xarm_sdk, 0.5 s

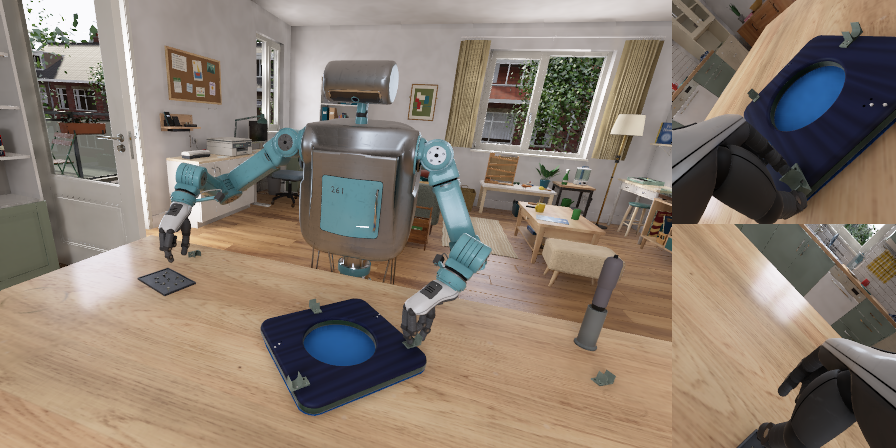R 480 -379 122, 0 1 -100, 100 8 0, 21, tips 15 21 124, 15 72 125, 6 43 74. L 476 262 45, 2 0 -100, -71 70 -2, 9, tips 15 -29 125, 15 -62 125, 7 -45 63. Base. Camera 1134 258 497, -91 -28 -30, -31 95 7
right.set_servo_cartesian([480.1, -378.9, 122.3, 179.8, -0.4, 94.7])
right.set_gripper_position(190)
right.move_thumb(15.0, 21.2, 124.1)
right.move_index(15.3, 71.9, 124.7)
right.move_middle(6.0, 43.4, 73.9)
left.set_servo_cartesian([476.2, 262.4, 44.9, -179.0, 0.9, -134.5])
left.set_gripper_position(82)
left.move_thumb(15.0, -28.9, 124.5)
left.move_index(15.4, -61.5, 125.2)
left.move_middle(6.7, -44.8, 62.6)
base.move(0.0, 0.0, 0.0)

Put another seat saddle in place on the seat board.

right.set_servo_cartesian([480.2, -378.9, 122.2, 179.8, -0.4, 94.7])
right.move_thumb(15.2, 21.2, 124.1)
right.move_index(15.2, 71.1, 124.7)
right.move_middle(5.9, 43.8, 73.6)
left.set_servo_cartesian([477.0, 262.2, 43.2, -179.1, 0.9, -134.5])
left.set_gripper_position(0)
left.move_thumb(16.0, -36.8, 122.5)
left.move_index(16.3, -54.0, 123.2)
base.move(0.0, 0.3, 0.0)
